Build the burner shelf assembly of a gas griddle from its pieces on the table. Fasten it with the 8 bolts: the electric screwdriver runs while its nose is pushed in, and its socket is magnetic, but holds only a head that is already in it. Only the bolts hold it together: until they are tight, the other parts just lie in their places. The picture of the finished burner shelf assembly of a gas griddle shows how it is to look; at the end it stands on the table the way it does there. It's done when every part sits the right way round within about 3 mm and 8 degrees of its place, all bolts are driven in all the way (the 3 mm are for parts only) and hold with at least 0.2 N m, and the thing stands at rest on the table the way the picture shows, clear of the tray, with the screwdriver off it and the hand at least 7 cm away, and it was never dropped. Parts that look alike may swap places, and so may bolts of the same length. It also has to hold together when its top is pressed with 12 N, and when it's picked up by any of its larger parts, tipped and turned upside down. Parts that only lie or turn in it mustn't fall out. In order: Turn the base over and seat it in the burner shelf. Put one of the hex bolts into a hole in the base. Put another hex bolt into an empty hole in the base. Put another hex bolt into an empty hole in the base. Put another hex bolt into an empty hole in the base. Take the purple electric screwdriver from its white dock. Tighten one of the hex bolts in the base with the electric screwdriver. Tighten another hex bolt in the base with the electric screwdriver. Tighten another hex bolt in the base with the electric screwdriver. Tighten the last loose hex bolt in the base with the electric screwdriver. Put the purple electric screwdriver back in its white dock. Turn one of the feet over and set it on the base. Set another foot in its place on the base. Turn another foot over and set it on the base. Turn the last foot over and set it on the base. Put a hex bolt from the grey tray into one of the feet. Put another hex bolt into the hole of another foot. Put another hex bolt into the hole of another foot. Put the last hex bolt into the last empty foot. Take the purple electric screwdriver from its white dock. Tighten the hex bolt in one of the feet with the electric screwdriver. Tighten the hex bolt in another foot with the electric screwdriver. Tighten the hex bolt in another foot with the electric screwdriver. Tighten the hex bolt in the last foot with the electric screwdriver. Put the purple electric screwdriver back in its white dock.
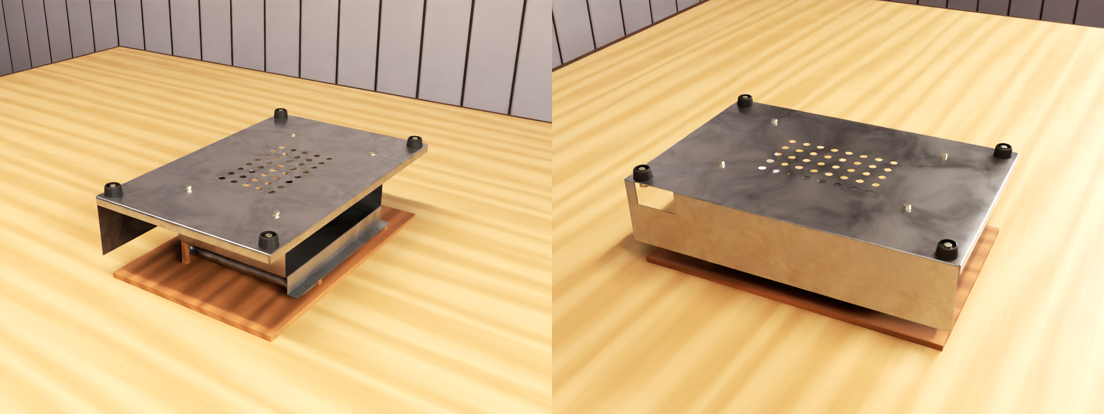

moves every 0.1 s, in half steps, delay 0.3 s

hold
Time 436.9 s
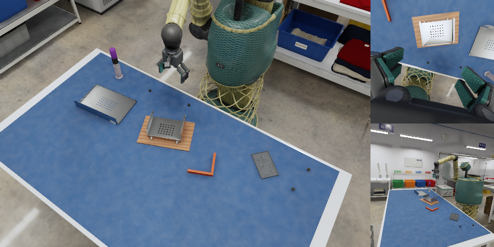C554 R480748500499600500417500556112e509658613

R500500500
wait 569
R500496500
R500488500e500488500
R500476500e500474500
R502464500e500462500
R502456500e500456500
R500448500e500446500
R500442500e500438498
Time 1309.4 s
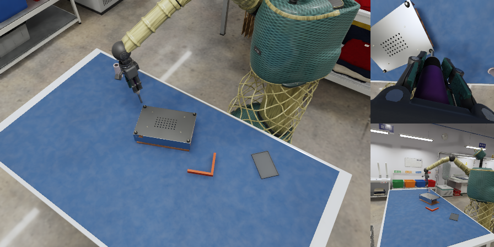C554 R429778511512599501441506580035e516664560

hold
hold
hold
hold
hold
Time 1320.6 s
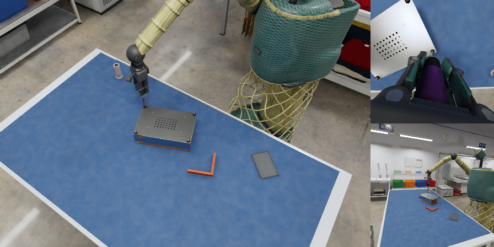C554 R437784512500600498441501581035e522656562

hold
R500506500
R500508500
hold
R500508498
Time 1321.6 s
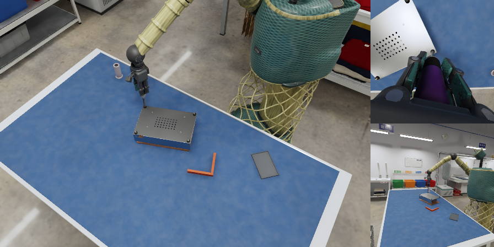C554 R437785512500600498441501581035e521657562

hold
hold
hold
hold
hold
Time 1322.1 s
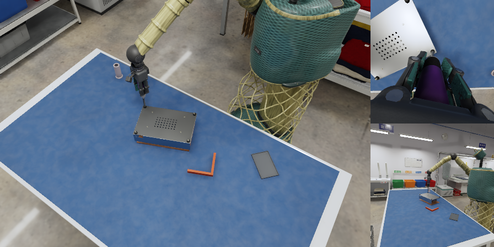C554 R437785512500600498441502581035e521657562

hold
hold
hold
hold
hold
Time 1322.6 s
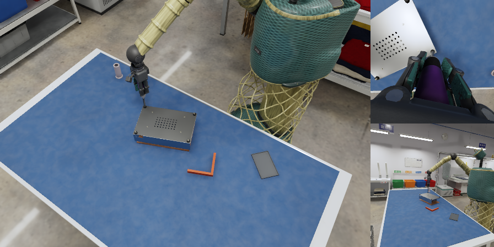C554 R437785512500600498441502581035e521657562

R500508498
hold
hold
hold
hold
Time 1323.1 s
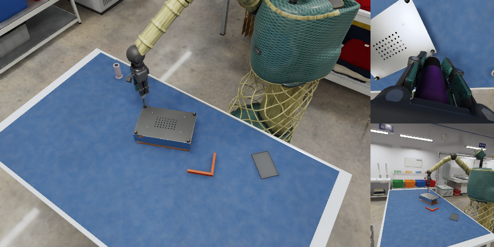C554 R437785512500600498441502581035e521657562

hold
hold
hold
hold
hold
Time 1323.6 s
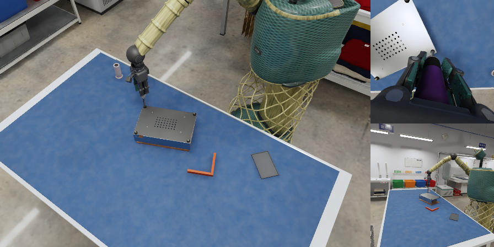C554 R437785512500600498441501581035e521657562

hold
hold
hold
hold
hold
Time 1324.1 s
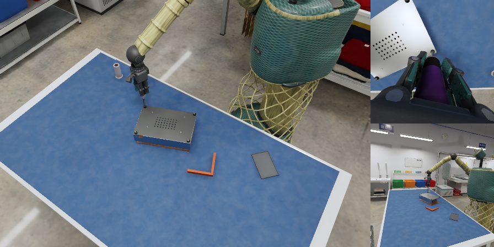C554 R437786512500600498441501580035e521657562

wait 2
R502504500
R502496500
R500490498
R498486498
R496478496
R496472494
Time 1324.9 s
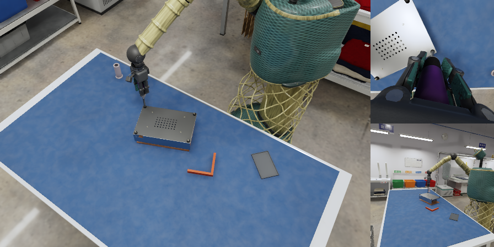C554 R437785512500600498441501581035e522656562

R496478496
hold
R498496498
hold
R502496500
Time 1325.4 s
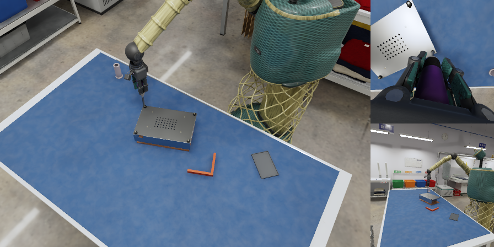C554 R436780511500600497441502581035e522655562

hold
hold
hold
hold
hold
hold
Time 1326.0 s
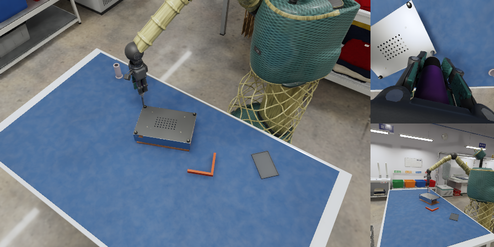C554 R436781511500600498441502581035e522655562

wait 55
R500492498500498500500
R498482496500492498500
R497480490498482496500
R495488480494470494500
R492496467489462491500
R489498455481454489500
R487498445475448488500
R484498437473444490500
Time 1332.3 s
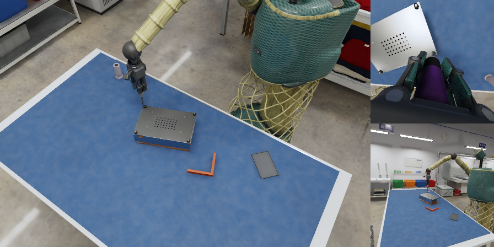C554 R435778508503600496430505572035e519656565

R483496429472440494500
R481498423476436500500
R481498425483436509500
R483498429491438515500
R484498437497440520500
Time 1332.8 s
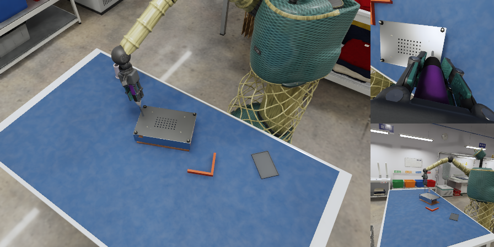C554 R431778493518597481406523526035e501669575

R487498449503446520500
R490498461505454518500
R494496472507462516500
R497500480505472512500
R499502488503482508500
